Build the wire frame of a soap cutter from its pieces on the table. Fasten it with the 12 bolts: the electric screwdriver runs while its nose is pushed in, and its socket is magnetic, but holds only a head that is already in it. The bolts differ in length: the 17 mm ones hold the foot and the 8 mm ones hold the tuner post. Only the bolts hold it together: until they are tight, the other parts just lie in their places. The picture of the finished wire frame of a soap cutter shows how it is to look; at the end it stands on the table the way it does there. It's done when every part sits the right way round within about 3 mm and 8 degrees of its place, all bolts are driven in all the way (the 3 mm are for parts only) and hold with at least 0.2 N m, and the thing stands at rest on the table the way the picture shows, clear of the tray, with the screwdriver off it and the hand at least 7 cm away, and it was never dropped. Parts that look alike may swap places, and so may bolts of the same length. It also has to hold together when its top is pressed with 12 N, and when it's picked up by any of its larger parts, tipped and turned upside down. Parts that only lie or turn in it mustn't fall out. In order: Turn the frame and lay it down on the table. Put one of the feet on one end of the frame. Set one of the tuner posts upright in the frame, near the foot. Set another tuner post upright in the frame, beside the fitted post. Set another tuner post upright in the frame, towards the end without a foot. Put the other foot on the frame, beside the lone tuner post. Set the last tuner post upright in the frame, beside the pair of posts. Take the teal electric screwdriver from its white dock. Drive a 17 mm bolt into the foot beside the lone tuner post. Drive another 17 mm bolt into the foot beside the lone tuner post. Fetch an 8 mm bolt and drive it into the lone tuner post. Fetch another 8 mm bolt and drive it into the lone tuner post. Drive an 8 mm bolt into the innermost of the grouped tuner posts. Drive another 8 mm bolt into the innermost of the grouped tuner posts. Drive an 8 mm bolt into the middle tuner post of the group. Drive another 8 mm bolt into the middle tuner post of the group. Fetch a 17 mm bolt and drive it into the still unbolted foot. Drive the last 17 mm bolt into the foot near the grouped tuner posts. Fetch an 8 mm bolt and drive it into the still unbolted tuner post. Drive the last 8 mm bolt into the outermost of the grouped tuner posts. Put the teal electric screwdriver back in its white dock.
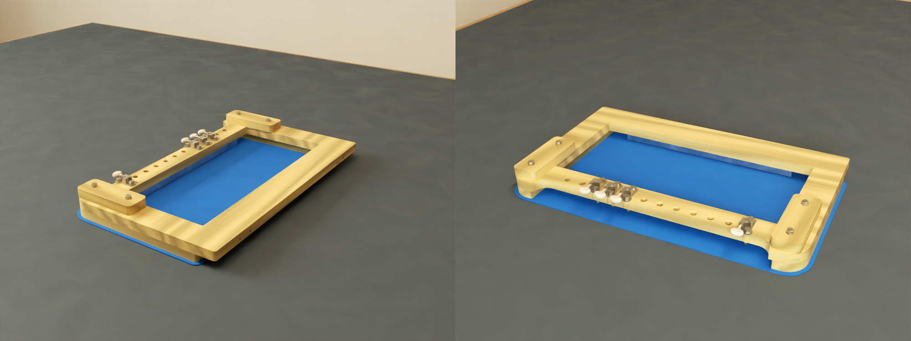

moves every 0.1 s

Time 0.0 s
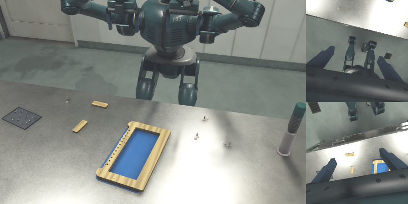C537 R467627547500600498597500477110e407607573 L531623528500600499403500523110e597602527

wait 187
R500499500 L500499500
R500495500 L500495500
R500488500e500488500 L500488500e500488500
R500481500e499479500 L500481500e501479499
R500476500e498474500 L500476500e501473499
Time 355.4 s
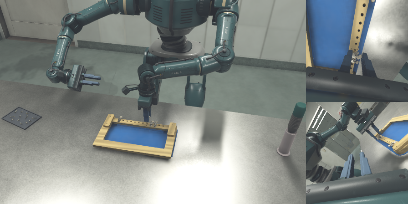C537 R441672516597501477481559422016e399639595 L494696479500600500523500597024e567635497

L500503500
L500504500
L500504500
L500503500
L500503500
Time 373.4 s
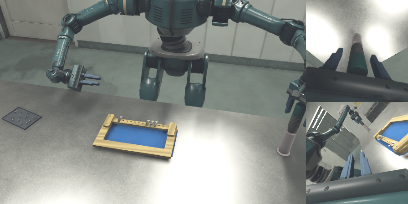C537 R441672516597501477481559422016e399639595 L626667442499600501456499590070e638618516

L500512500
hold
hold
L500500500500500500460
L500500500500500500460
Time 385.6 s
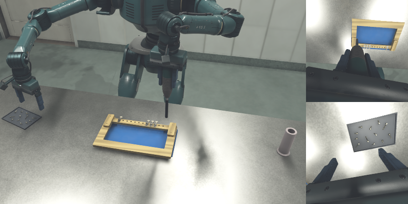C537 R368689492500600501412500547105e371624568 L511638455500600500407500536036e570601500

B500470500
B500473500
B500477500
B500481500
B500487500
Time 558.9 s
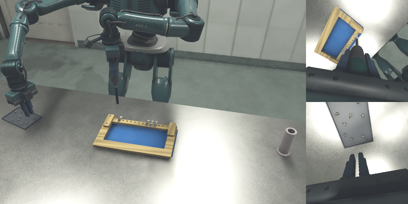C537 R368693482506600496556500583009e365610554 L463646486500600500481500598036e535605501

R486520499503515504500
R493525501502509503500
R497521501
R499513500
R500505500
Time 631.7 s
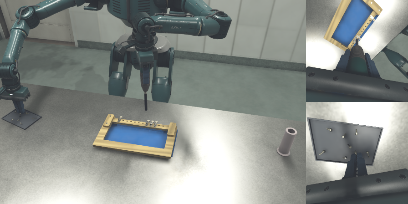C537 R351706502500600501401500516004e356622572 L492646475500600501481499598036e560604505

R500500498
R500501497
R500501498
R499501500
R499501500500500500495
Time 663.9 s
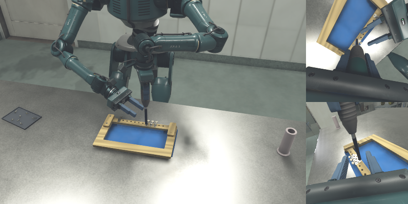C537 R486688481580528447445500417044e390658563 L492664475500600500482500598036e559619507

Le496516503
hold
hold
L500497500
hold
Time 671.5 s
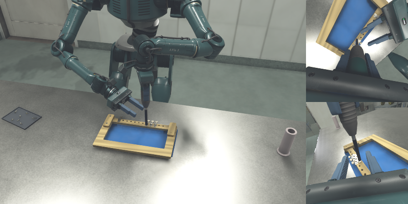C537 R486688481580528447445500417044e390658563 L492665475500600501482499598036e557627509

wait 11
L500501500
L500503500
L500504500
L500504500
L500504500
L500505500
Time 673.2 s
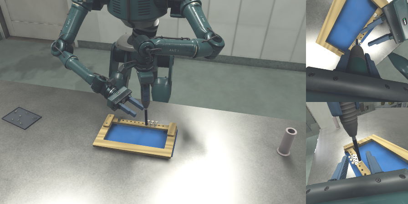C537 R486687481580528447445500417044e390658563 L492666475500600501482499598036e557627509

hold
hold
hold
hold
hold
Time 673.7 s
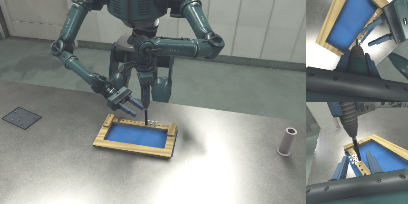C537 R486687481580528447445500417044e391658563 L492666475500600501482499598036e557627509

Le498507502
L500505500
hold
R500500500500500500462
R501501500501500501500
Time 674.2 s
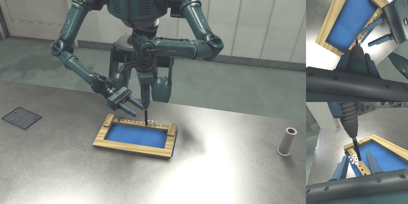C537 R486687481580528447445500417044e390658563 L492666475500600501482499598036e557629509

R501502499502499503500 L500505500
R501504498503497507500e495481481
R502506497505496511500e498480479
R503508496507495513500 L500505500
R503509497508495515500
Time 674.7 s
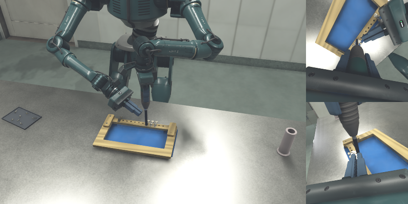C537 R488690480578543454450498413003e390650554 L492667475500600501482499598036e556629509

R502508497509494515500 L500505500
R502508496509494515500
R503508497508494514500 L500505499
R502511497507494513500
R501514498506496510500 L500505500
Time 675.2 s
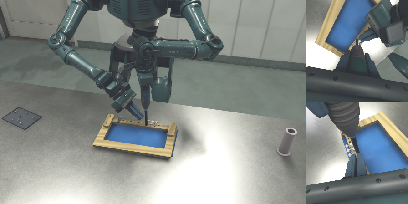C537 R489695479567568470460499408003e397642543 L492667475500600501482499598036e556629509

R500516499
R500514500 L500505500
R500510500
R500505499
L500506500
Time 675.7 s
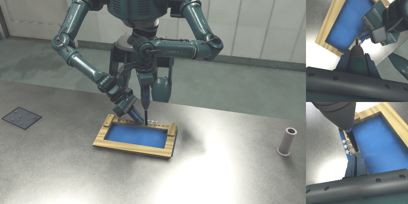C537 R489700479564572473461500408003e400643543 L492667475500600501481499598036e556629509

hold
hold
hold
hold
hold
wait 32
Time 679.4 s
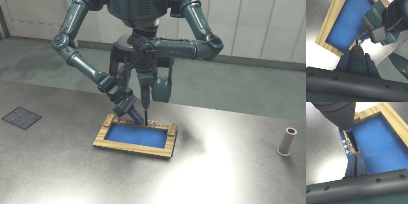C537 R489700479564572473461500408003e400643543 L492667475500600501482499598036e556629509

hold
hold
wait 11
L500502500
L500498500e503495499
L500494500
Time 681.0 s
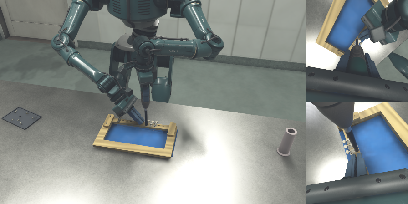C537 R489700479564572473461500408003e400643543 L492666475500600500482500598036e557628509

L500491500e503489497
R495501501 L500481500e504479494
R489499504 L500472500e504470492
R477493509 L500465504e505466493
R466487514 L500461510e506464495
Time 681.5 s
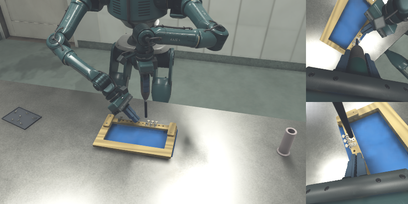C537 R482698481564572473461500408003e394642544 L492653476499600501482499598036e559617506

R459484516499499501500 L500467511e505469498
R456485515499498502507e463488519 L501479508e505477499
R455488513499496504500 L501490505
R453492512498495506500
R452492507497493508500
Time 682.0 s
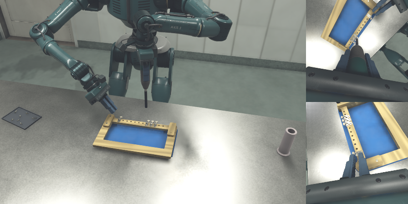C537 R457691488560576474467494406010e374636555 L492646479500600501482499598036e561607505

R451496504497491510500 L500499500
R449499501497490511500
R448501500497489512500
R447502500497488513500
R448502501497487513500
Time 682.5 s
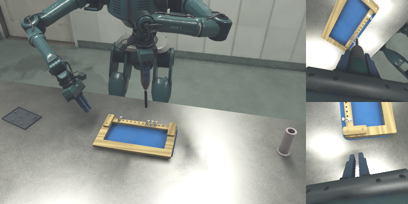C537 R429692489547586480489483402010e364628561 L492646479500600501482499598036e561607505

R448502500497487512500
R448502500498487512500
R448501500499487513500
R448500499499487512500
R448501500499486512500
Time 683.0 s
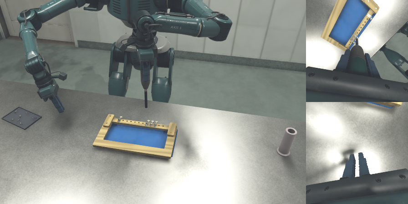C537 R401692488531594486518480404010e360623564 L492646479500600501482499598036e561607505

R449502500499486512500e497490500
R447502500500486512500
R448500500501486511500
R449501500502486511500
R448501499502486511500
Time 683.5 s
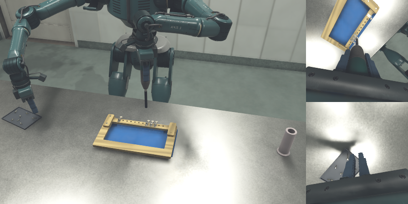C537 R372693488513599493546488412010e360619563 L492646479500600501482499598036e561607505

R449501500502486510500
R450501500502486510500
R458510500502488509500
R470522500502491506500
R484526500502495504500
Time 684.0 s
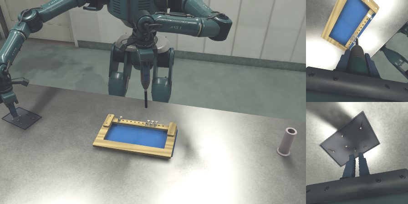C537 R350699488500600499565499424010e364621558 L492646479500600501482499598036e561607505

R494521500
R499511500
hold
hold
hold
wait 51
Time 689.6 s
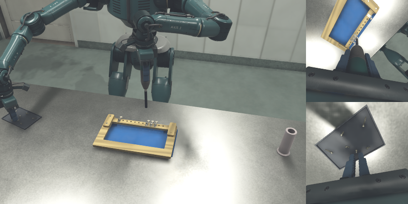C537 R349703488499600499565500424010e367623556 L492646479500600501482499598036e561607505

R500501500498500502500
R499501500496499504500
R499501500494499508500
R499501499491500510500
R499501499490500511500
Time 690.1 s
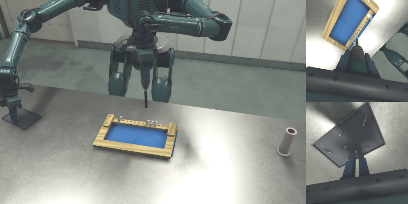C537 R349704488486598487566500424010e362622561 L492646479500600501482499598036e561607505

R499501500491499510500
R500502499494499507500
R500504500496500504500
R500504499498500502500
R499504500
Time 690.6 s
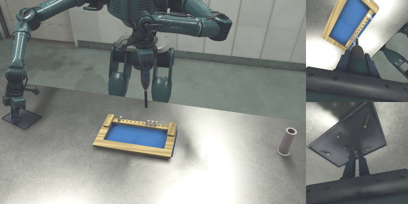C537 R349706487477595479566499425010e359622566 L492646479500600501482499598036e561607505

hold
hold
R500500500500500500497
hold
hold
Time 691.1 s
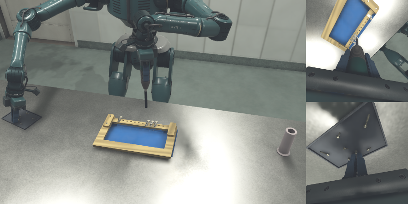C537 R349706487477595479566500425004e359622565 L492646479500600501482499598036e561607505

hold
hold
R501500501501500499500
R502500502502500497500
R502500502504500495500
R502501502507500493500
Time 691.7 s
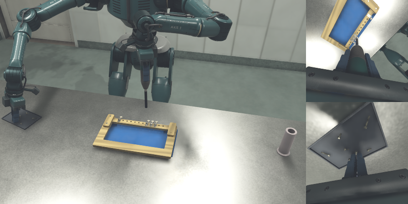C537 R349706488481597482566499425004e360622565 L492646479500600501482499598036e561607505

R502501501509500490500
R502501501509500489500
R502501501508500491500
R502501502506500493500
R501501501503500496500
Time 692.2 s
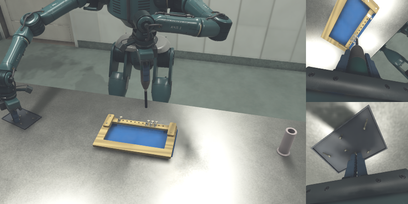C537 R350707489497600497566500425004e366625557 L492646479500600501482499598036e561607505

R500502501502500498500
hold
hold
hold
R500501500500500500495
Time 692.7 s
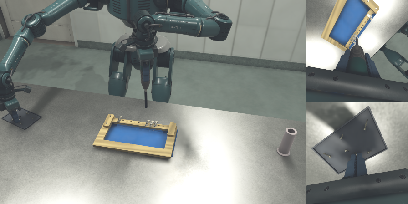C537 R350707489499600499566500425004e368625556 L492646479500600501482499598036e561607505

hold
R500501500
hold
hold
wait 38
R500498500
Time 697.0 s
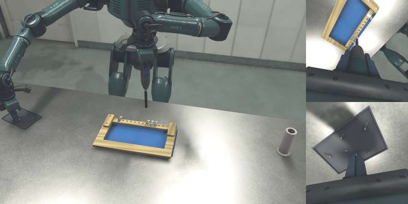C537 R350707489499600499566500425002e368625556 L492646479500600501482499598036e561607505

R500492500
R503483499499501500500
R511473499498503498500
R523472500497506494500
R537483500495510490500
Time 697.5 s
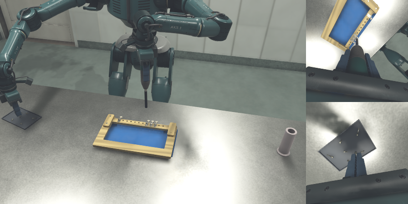C537 R358696488504600495561493421002e362620560 L492646479500600501482499598036e561607505

R548494499494513488500
R553499499494515486500e492501514
R554498498494515485500
R554498498495514485500
R554498498496514485500
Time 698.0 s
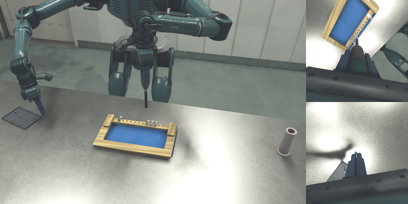C537 R386695488526595481533472410002e358621567 L492646479500600501482499598036e561607506

R554498498496514484500
R553498498496513484500
R552498499497513484500
R553497499498513483500
R553497498499512483500
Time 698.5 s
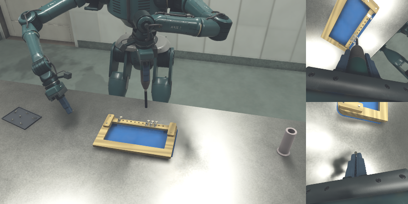C537 R413694487545583468503463407002e359627570 L492646479500600501482499598036e561607506

R553497498499511482500e506511496 L500498500500499500500
R553497499500511482500 L500499500500497500500
R552497499500511482500 L500499500500493500500
R553496499500510482500 L500499500500487500500
R552496498501509481500 L500499500500481500500
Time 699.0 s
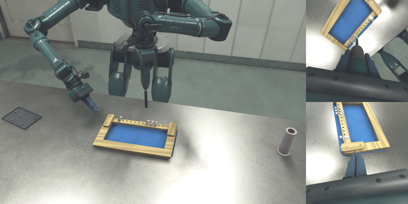C537 R445691486564563457470469410002e364635567 L492646479500600501467499594036e561607505

R553496498502508481500 L500499500500476500500
R551496499502508481500 L501499500500472500500
R553495500502508480500 L501499500500468500500e501498500
R552496500502507481500 L500499500500467500500
R551496499502506481500 L500498500500469500500
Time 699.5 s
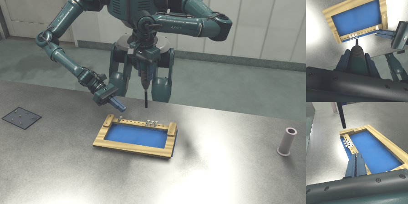C537 R473689486577540449449488414002e375647563 L493646479500600500422500563036e561607506

R549496496502505483500 L500499500500474500500
R546497490502503488500 L500499500500479500500
R537499487502501493500 L500500500500485500500
R525499488501501497500 L500503500500492500500
R514500492500501499500 L500504500500496500500
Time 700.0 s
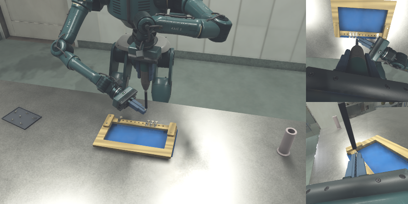C537 R493687481580528447445500417002e392656558 L493647479500600500407500537036e561608506

R505500496 L500502500
hold
hold
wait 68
L500500500
hold
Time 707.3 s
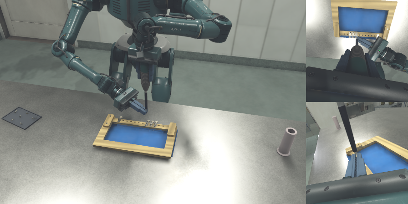C537 R493688480580528447445500417002e394656557 L493647479500600500407500537036e561608506

L500502500
L500503500
L500502500
L500500500
L500500500
hold
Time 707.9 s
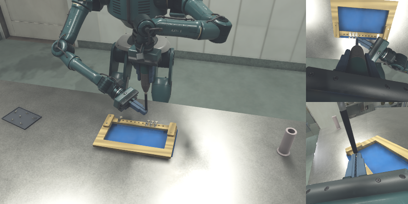C537 R493688480580528447445500417002e394656557 L493649479500600500407500537036e561609506

L500500500
hold
hold
L500500500
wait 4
Le495519501
hold
R500499501
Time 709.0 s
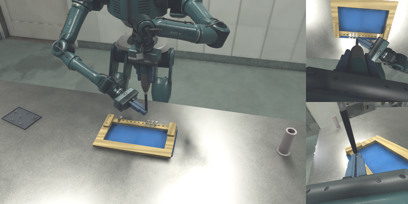C537 R493688480580528447445500417002e394656557 L493649479500600500407500537036e560614506

hold
hold
hold
R500498500499500499500
hold
hold
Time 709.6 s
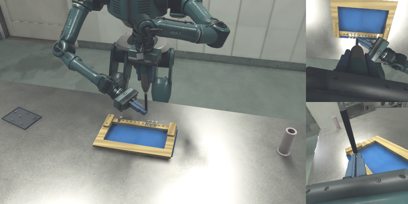C537 R493688480580528447445500417002e394657558 L493649479500600500407500537036e560614506

hold
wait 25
L500500500500502500500
L500500500500508500500
L500500500500513500500
L500499501500516500500
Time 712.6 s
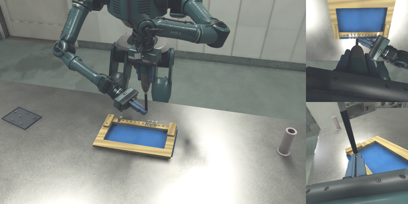C537 R493687480580527447445500417002e394657558 L493649479500600500411500546036e560614506

L500498501500518500500
R500500501 L500499500500518500500
L500500500500518500500
L500499500500518500500
L500499500500519500500
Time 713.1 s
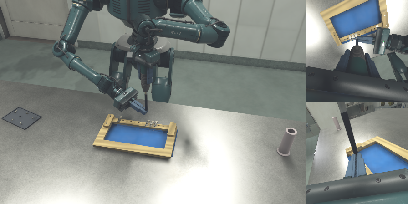C537 R493687480580527447444500417001e394657558 L493649479499600500432499573036e560613506

L500499500500518500500
L500500500500518500500
L500499500499518500500
L500499500499518500500
L500499500500519500500
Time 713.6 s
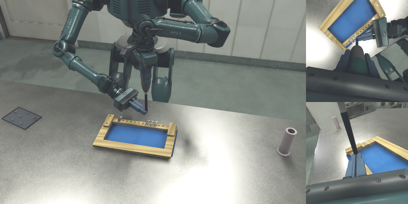C537 R493687480580527446444500417001e394657558 L493649479499600501461499592036e560613506

L500500500500517500500
L500500500500513500500
L500500500499509500500
hold
hold
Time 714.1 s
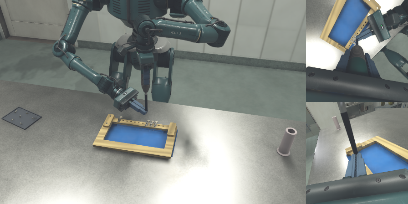C537 R493688480580528447444500417002e394657558 L493649479499600501482499598036e560613506

hold
hold
Le494516501
hold
L500500500500500500500
hold
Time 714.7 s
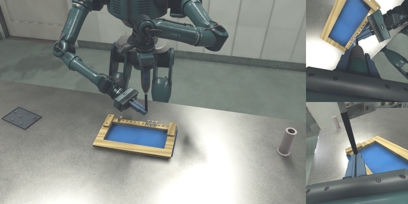C537 R493688480580528447445500417002e394657558 L493649479499600501482499598036e559617506

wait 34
R500500500500500500515
R500500500500500500508
hold
hold
hold
hold
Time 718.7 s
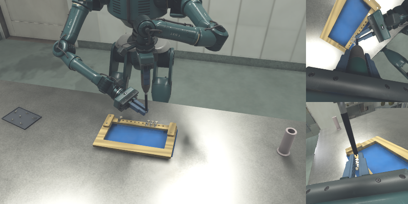C537 R493687480580528447445500417010e394657558 L493649479499600501482499598036e559617506

hold
L500497500e501495499
R499500502500500500535
R496500503 L500497500
R492500506
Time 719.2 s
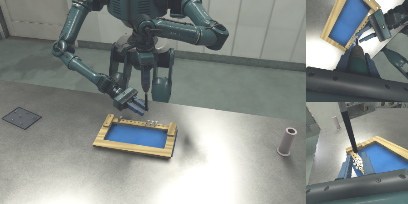C537 R492687481580527447444500417029e393657558 L493649479499600501482499598036e559616506

R487500509
R486500510 L499501500
R488500508 L499506501e502497500
R493500506 L500513501e504497501
L501520500e505500502
